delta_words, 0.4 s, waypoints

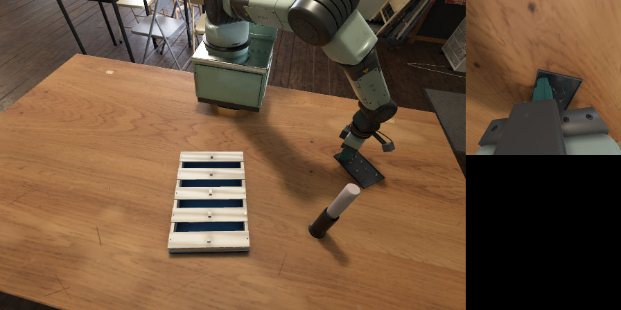R 410 629 497, 1 100 0, 64 -1 77, 0. Camera 651, 3 79 62, 100 -4 0

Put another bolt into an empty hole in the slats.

R right 4 down 1 away 2 tipaway 0
